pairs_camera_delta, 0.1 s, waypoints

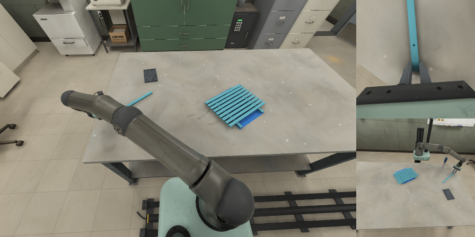R -401 -19 814, 30 30 91, 67 61 -42, 16. Base. Camera 671, 0 -57 -82

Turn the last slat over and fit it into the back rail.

position x=+5 y=-11 z=-14 rotation rx=-0.1 ry=+0.1 rz=+0.7 grip=-16 | base forward=+0 left=+1 turn_left=+0.0
